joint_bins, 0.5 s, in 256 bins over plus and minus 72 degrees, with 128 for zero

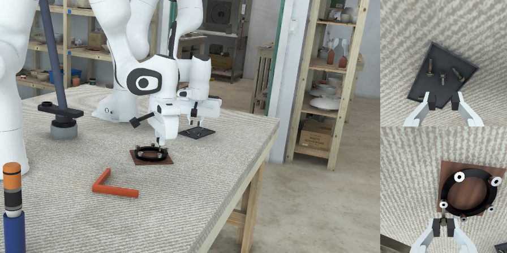R joints 30 17 9 140 -8 23 -179, 432 -49 84, 0 0 -100, -70 71 0, 10. L joints -60 21 50 156 -60 19 -29, 419 333 52, 0 0 -100, -97 -23 0, 22. Camera 952 -1217 528, -32 90 -29, 93 36 9

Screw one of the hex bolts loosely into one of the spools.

128 130 128 128 127 126 129 17 128 128 128 128 128 128 128 70
